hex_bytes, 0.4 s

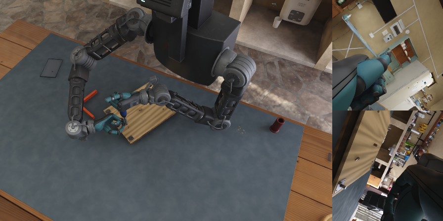R -193 1043 572, 92 20 -35, 36 -3 93, 0, tips 18 39 106, 20 50 107, 7 44 67, -10 41 60. L -241 821 613, -92 -6 40, 39 6 92, 0, tips 55 -100 78, 22 -32 64, 5 -32 66, -11 -29 63. Base. Camera 1172, 0 84 54, 100 0 0

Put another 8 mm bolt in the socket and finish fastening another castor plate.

800800800800800800FFF8008008008008008008008008008008008007EE73181A71D77C91FFFF800800800800800800800800800800800800800800800
